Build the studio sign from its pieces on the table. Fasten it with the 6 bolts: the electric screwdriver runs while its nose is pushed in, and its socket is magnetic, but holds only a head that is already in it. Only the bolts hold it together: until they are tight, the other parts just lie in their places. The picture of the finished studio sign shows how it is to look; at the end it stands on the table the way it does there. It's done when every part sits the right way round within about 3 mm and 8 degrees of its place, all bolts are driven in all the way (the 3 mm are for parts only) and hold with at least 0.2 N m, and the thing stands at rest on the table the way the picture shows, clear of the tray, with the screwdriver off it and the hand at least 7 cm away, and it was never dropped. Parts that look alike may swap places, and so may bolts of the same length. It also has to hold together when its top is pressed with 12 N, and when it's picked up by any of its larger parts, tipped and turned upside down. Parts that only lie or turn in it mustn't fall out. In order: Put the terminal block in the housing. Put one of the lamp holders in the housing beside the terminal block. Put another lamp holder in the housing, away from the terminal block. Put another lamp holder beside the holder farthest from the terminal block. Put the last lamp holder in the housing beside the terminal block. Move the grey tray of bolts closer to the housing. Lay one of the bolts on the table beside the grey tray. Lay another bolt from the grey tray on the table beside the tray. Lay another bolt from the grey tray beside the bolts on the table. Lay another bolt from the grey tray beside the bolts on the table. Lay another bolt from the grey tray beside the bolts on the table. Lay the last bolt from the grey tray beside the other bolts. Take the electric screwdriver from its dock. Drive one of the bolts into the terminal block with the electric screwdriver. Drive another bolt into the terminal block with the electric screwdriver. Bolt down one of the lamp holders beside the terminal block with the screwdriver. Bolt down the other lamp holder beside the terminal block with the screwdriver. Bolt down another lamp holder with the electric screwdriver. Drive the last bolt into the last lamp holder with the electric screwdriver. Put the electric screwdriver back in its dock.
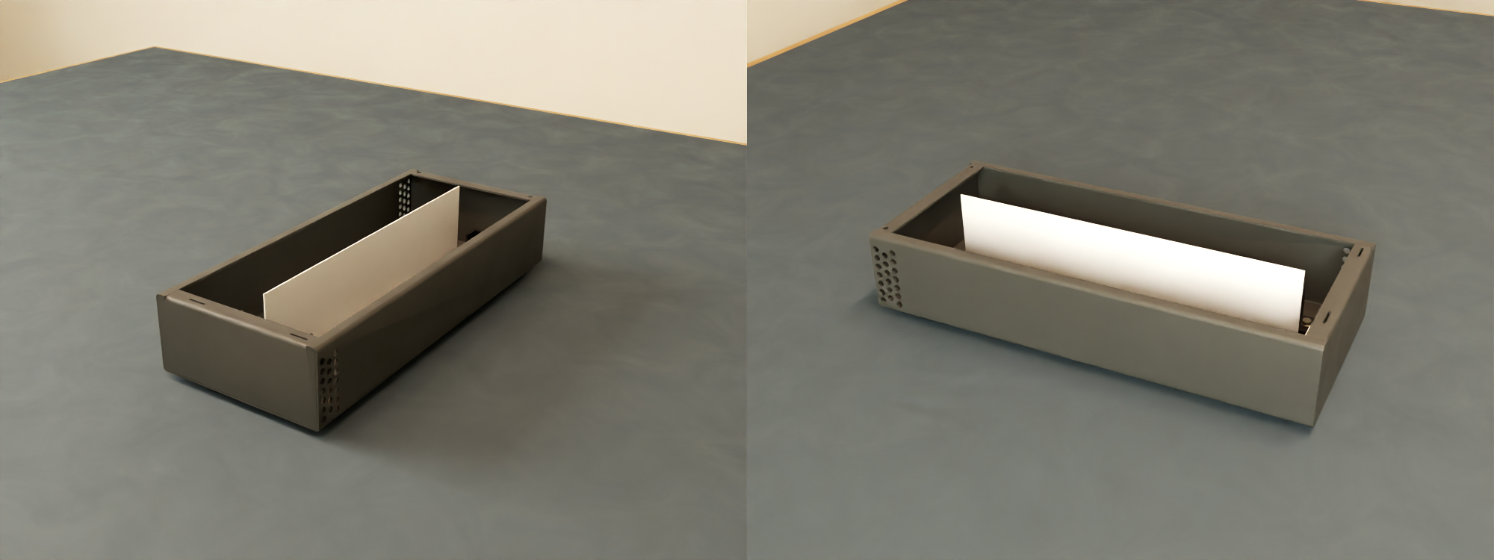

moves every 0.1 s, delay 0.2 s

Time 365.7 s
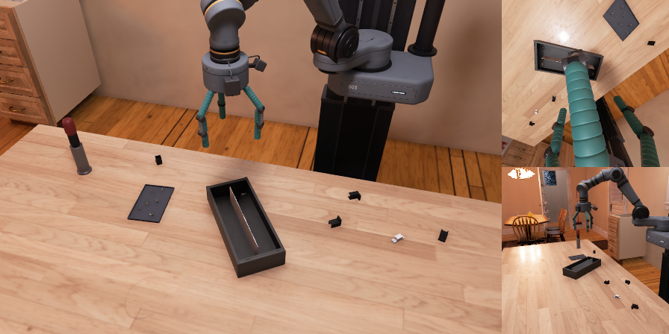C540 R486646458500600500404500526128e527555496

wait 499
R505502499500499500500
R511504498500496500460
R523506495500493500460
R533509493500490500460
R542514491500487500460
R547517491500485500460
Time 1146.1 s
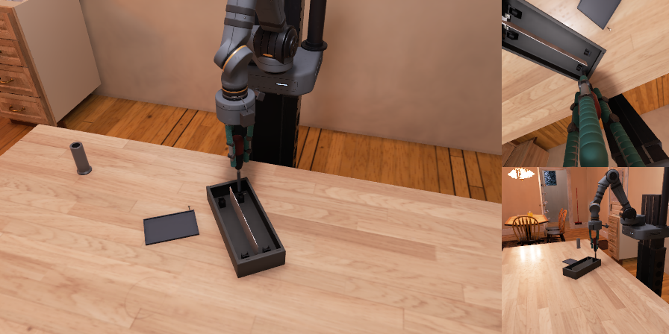C540 R490681477501600499400501500032e503556505

R500504498
R500504499
R500504500
R500503500
R500502500
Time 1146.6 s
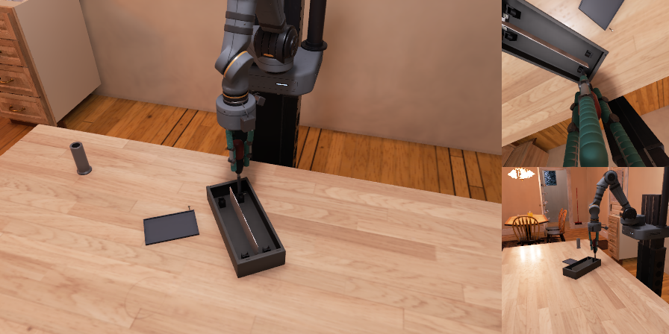C540 R490684476501600499400501500032e502558502

R500502500
R499503500
R499504500
R500504500
R500499500
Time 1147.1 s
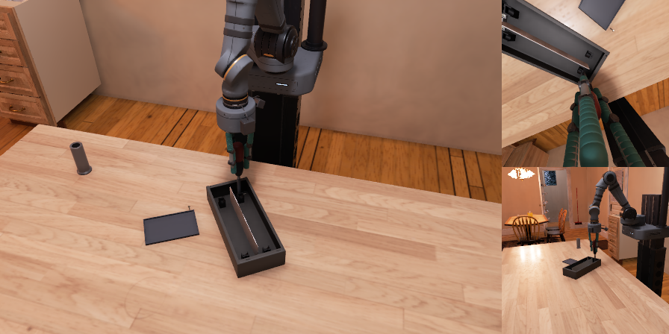C540 R490685476501600499400501500032e501559500

hold
hold
hold
hold
hold
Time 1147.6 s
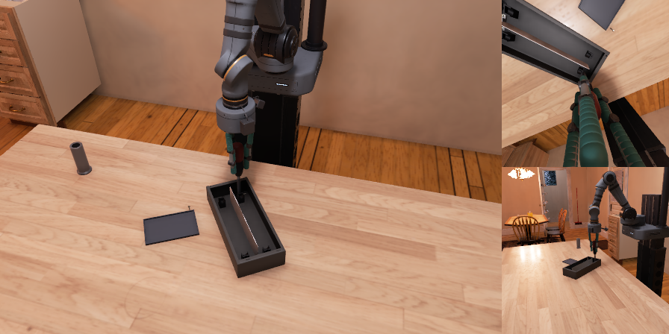C540 R490685476501600499400501500032e501559500

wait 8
R500500500
R500502500
R500504500
R500504500
R500503500
R500503500
R500504500
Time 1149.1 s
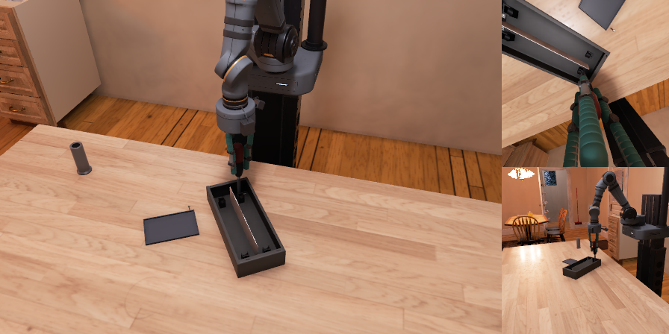C540 R490686476501600499400501500031e501559500

hold
hold
R500503500
R500504500
hold
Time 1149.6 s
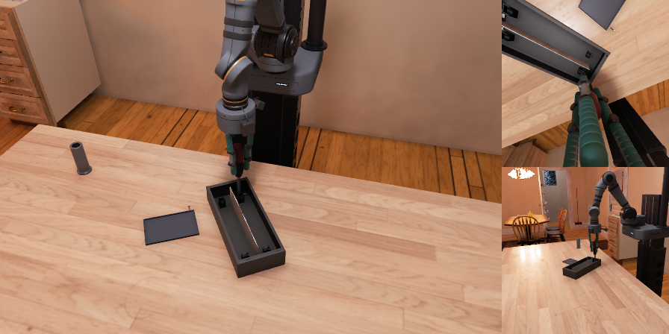C540 R490686476501600499400501500031e501559500

hold
hold
R500504500
hold
hold
